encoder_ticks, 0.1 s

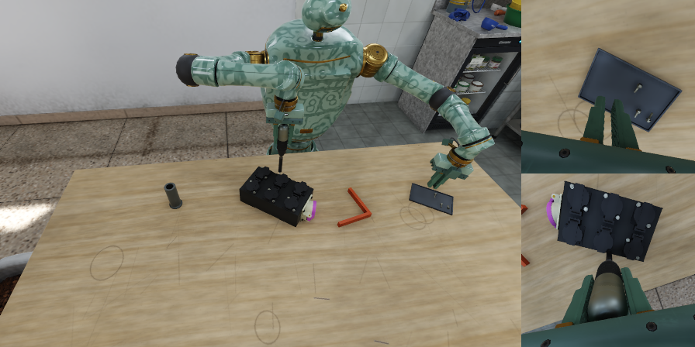R joints 127 45 -96 120 -109 110 48, 443 -173 246, 6 -1 -100, -16 -99 0, 34. L joints 72 56 -55 84 120 -116 38, 549 380 74, -3 -15 -99, 38 91 -15, 10. Torso joints 225. Base. Camera 1116 -328 797, -69 8 -72, 12 99 1
3498,2557,951,3409,808,3302,2593,34,2866,2688,1427,3002,3408,725,2485,10,225,0,0,2048

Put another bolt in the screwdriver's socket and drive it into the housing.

3499,2556,951,3408,809,3303,2592,24,2853,2683,1434,2988,3330,716,2363,10,226,0,0,2048
